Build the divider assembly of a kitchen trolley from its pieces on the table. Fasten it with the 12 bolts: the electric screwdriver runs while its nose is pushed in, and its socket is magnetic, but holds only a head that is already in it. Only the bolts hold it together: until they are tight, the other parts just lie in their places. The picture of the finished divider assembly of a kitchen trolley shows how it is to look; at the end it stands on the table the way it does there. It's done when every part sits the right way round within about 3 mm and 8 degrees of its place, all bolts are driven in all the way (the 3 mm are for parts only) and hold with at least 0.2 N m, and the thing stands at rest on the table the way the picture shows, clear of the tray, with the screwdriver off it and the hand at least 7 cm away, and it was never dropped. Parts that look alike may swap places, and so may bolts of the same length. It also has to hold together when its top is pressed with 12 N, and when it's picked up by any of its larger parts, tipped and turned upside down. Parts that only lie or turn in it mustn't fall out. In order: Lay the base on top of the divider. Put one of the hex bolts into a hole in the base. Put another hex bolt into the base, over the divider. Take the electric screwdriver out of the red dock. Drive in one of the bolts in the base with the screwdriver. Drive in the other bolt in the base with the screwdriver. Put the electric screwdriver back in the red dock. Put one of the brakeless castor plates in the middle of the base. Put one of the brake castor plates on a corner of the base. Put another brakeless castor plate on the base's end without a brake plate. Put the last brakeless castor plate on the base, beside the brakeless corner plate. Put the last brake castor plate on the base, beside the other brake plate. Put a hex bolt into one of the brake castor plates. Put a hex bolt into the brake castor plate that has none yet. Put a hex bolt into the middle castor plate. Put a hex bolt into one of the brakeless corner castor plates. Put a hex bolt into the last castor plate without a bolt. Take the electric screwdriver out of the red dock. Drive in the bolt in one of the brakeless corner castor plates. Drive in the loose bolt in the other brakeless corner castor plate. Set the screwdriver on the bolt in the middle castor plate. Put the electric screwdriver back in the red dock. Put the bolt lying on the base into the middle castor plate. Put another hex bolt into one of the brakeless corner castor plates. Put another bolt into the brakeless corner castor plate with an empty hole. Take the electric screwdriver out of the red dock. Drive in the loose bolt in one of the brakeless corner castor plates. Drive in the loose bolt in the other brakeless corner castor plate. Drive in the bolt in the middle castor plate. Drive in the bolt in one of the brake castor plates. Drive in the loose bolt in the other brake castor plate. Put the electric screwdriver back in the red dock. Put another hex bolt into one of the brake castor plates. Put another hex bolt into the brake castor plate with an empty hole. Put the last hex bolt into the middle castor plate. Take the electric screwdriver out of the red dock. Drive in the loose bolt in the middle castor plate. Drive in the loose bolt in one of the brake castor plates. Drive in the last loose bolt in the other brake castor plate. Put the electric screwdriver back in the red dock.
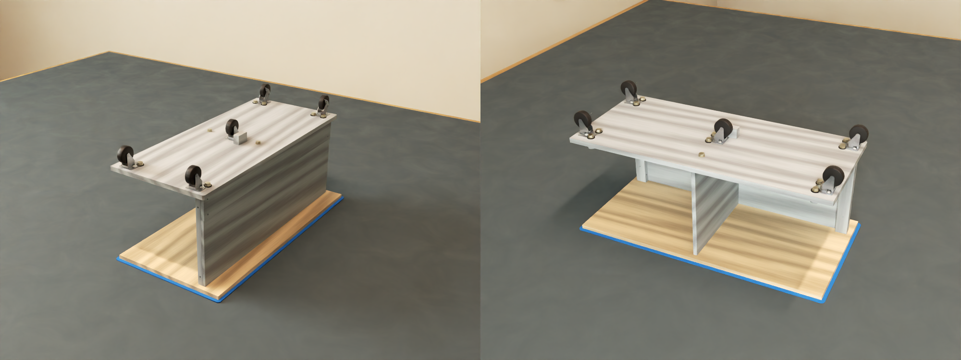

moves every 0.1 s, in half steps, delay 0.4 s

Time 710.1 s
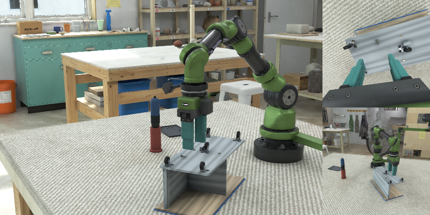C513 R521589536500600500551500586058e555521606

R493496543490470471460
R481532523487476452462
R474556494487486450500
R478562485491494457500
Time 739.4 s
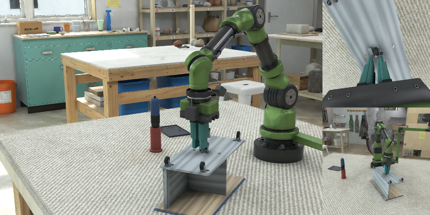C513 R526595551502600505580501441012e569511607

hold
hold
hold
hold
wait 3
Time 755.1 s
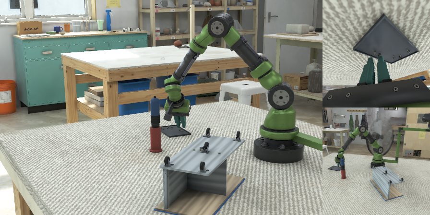C513 R520624710516583553404500529012e551519646

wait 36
R501506497500506500500
R501514495500512500500
R500516496500510500500
R499514498
R500510500
R500506500
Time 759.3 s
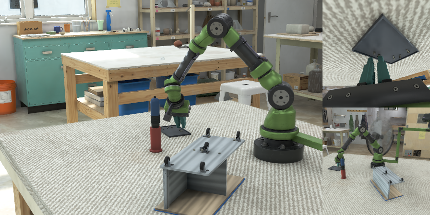C513 R520625710517583553405500530012e550519646

R500504500
hold
hold
R500502500500500500488
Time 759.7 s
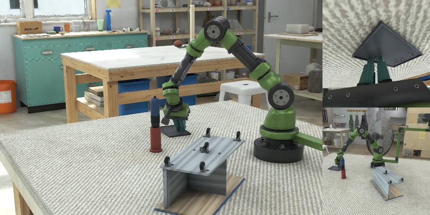C513 R520628709519583552406500534012e548522646

hold
hold
hold
hold
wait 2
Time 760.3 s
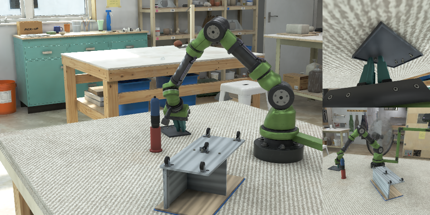C513 R519628709519583553406500534010e548522646

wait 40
R501498502
R501496502
R500490500
R501484497
R502474487498492497500
R505464472494482490500
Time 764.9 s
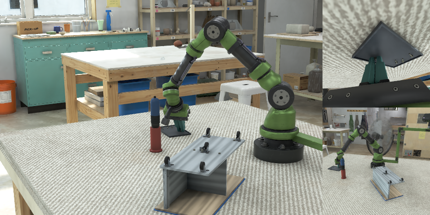C513 R520628709519583552406500534006e548522646

R505450453490470483500
R504440435486460480500
R505434424483450478500
R506434418481444474500
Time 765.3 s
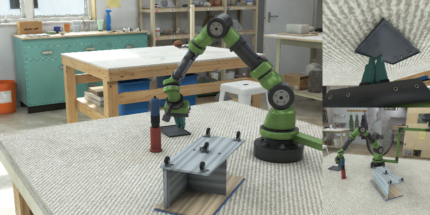C513 R520623707519583552405502530006e550519645

R503442413476440474500
R502452411474438475500
R502460411474438478500
R499466410473436481500
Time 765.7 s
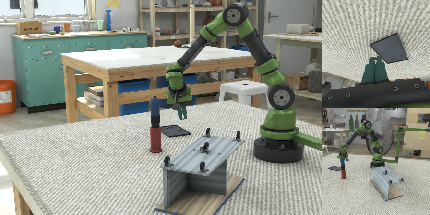C513 R521610693515586549402519496006e563509641

R498472411471436482500
R499478413472436484500
R499480413471434486500
R499482413472434488500
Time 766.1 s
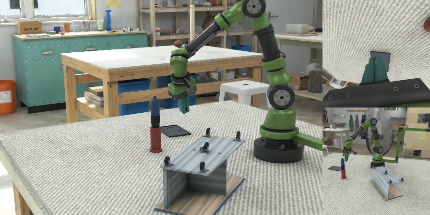C513 R521599673509592537420529448006e577503637

R500480415473434490500
R501480417472434491500
R503478417472434495500
R505478416473432497500
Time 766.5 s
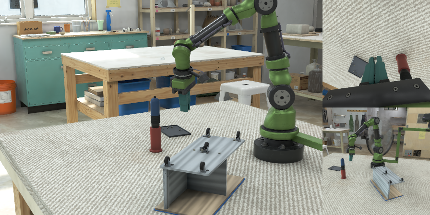C513 R521594654505598521459521411006e585501635

R506476418474432499500
R507474420473434501500
R507476420473434506500
R510478421474432508500
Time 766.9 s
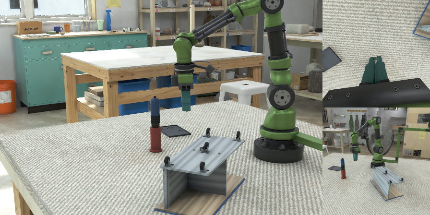C513 R521589635504600502509502400006e589500634

R511482422474432508500
R511486422473434509500
R512494424472434511500
R512502424473434513500
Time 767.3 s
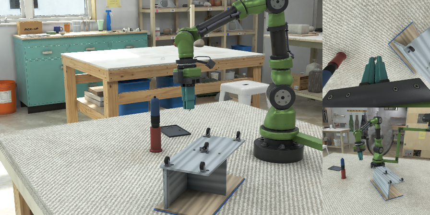C513 R523584617504599485557485419006e592500633

R515510425473434513500
R514516428473436513500
R513528430474438515500
R512536436474442515500
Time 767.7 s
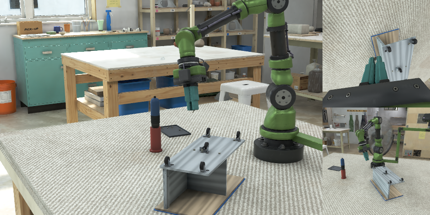C513 R525582600509594468590479462006e592500632

R511538447476450514500e452512504
R508538458481458511500
R505532469484468509500
R504526475488476507500
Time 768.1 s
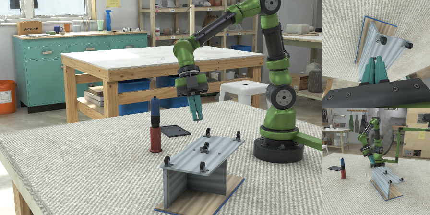C513 R528587584518588456598487513006e585501631

R500520488493486504500
R500514496
R500510500
R501506502
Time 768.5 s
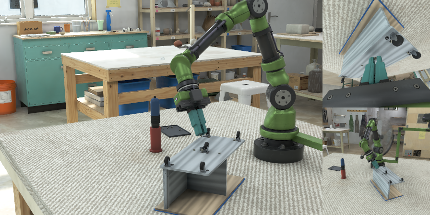C513 R530594575525583451591498542006e575504631

R500504500
R500502500501500502514
R500502500501500502506
hold
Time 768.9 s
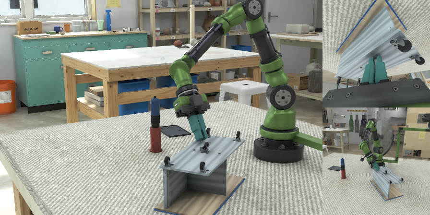C513 R530597574526582450589500546006e572505632

hold
hold
hold
hold
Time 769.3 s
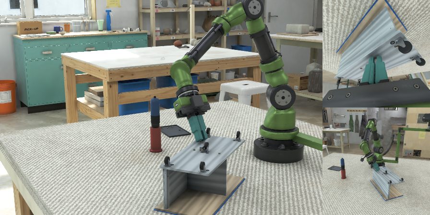C513 R530598574525583450589500546009e572505631

hold
hold
hold
hold
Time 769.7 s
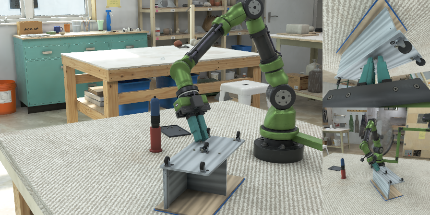C513 R530598574525583450589500546012e572505631

hold
hold
hold
hold
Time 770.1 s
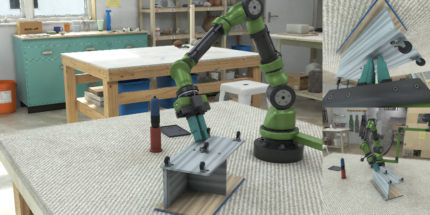C513 R530598574525583450589500546012e572505631

hold
hold
hold
hold
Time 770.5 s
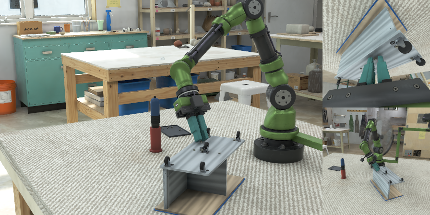C513 R530598574525583450589500546012e572505631

hold
hold
hold
hold
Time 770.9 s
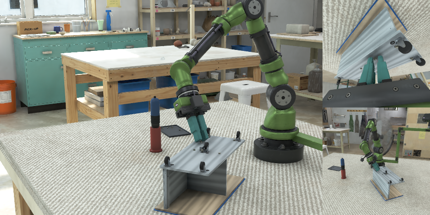C513 R530598574525583450589500546012e572505631

hold
hold
hold
hold
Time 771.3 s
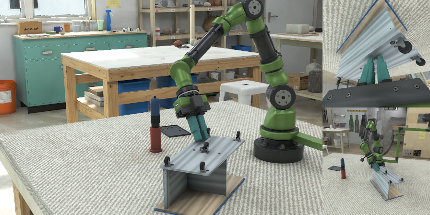C513 R530598574525583450589500546012e572505631

hold
hold
R500498500498502497500
R500496500486506492500
R500494500471512486500
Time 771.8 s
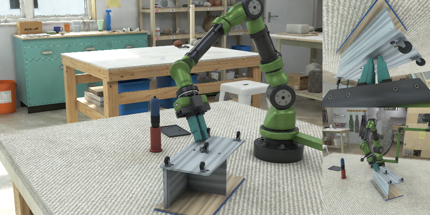C513 R530598574525583450589500546012e572505631

R500494500463516484500
R498496501463516484500
R498496501464516486500
R498496501463514487500
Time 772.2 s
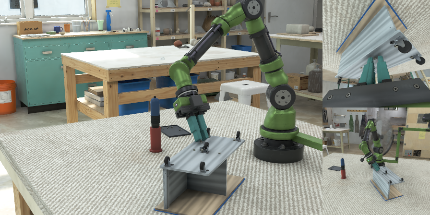C513 R530597574527580446590500544012e571505632

R498498501464512489500
R499500503464508489500
R499500503464502489500
R501500502465500490500
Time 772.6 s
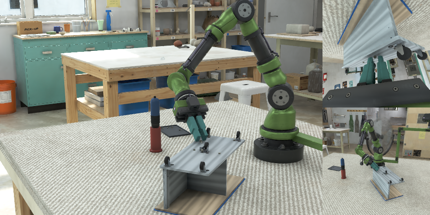C513 R530596574527559423595500533012e566508639

R500502500478500494500
hold
hold
hold
